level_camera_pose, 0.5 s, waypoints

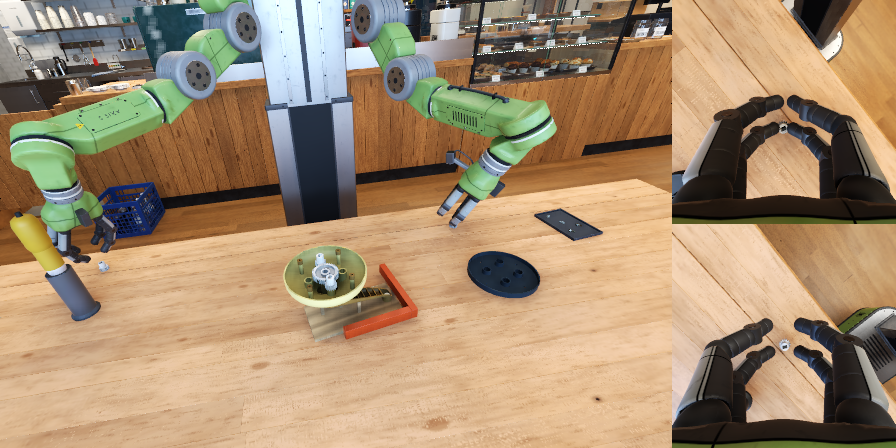R -580 382 567, -26 95 16, 52 0 85, 23, tips 19 -19 147, 18 19 147, -18 19 146, -18 -19 147. L 245 405 659, -39 88 25, 53 -1 85, 3, tips 18 10 145, 18 -8 144, -18 -12 145, -18 12 145. Base. Camera 437, -4 53 85, 100 7 0
R355595392474595516552500585023t500500500i500500500m500500500r500500500 L561601415461588525553499585003t500500500i500500500m500500500r500500500 B500500500

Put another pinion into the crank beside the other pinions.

Rt500501500i500499500m500499500r500501500 L561598414461588525553499585002i500499500m500504499r500495498
